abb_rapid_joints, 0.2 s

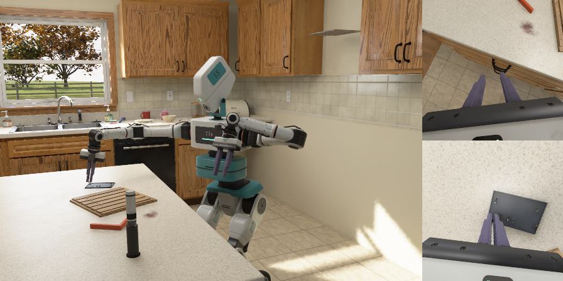R joints 88 58 -83 63 76 -88 -40, 557 -538 45, 11 -18 -98, -68 70 -21, 6. L joints 105 69 -79 131 -92 94 62, 418 268 170, 42 0 -91, 0 -100 0, 40. Torso joints 219. Base. Camera 1758 1255 594, -78 -60 -16, -61 79 -1
T_ROB_R: MoveAbsJ [88.0,58.3,-83.5,63.3,75.6,-88.4,-39.6], vmax, fine, tool0;
T_ROB_R: g_MoveTo 6.0;
T_ROB_L: MoveAbsJ [104.9,69.0,-78.9,131.4,-91.6,93.7,61.8], vmax, fine, tool0;
T_ROB_L: g_MoveTo 39.6;
Set_torso [218.9];
Set_base [0.0,0.0,0.0];

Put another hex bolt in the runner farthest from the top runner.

T_ROB_R: MoveAbsJ [89.0,58.9,-86.2,74.0,69.0,-86.5,-45.1], vmax, fine, tool0;
T_ROB_R: g_MoveTo 0.0;
T_ROB_L: MoveAbsJ [104.8,69.0,-79.0,131.5,-91.9,93.5,61.8], vmax, fine, tool0;
Set_torso [221.2];
Set_base [0.1,0.0,0.0];
